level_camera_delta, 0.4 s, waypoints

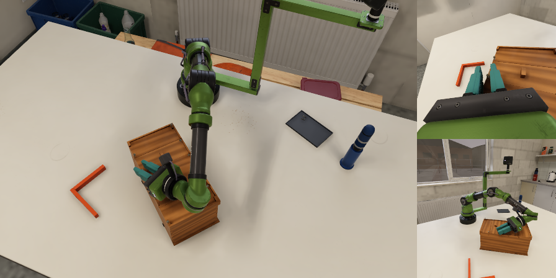R -182 845 493, -73 35 59, 63 0 78, 20. Camera 1014, 1 82 58, 100 -1 0

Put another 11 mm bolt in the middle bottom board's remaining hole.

R508474508
